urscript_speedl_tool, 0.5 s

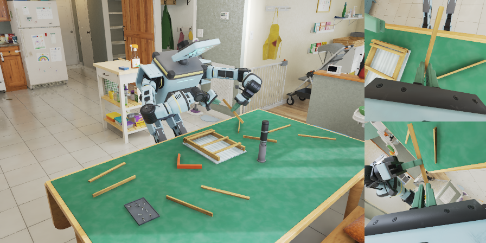R 233 582 1784, 70 42 57, -60 78 16, 6. L 340 646 1806, -56 82 14, 67 34 65, 6. Base. Camera 804, 0 37 93, 100 0 0

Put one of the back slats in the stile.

speedl(in_tool([0.000, -0.001, 0.086, 0.00, -0.01, -0.02]), a=5) # right
rq_move(236) # right
speedl(in_tool([-0.005, -0.058, 0.005, 0.05, 0.07, 0.18]), a=5) # left
rq_move(255) # left
set_base([0.000, 0.000, 0.000])
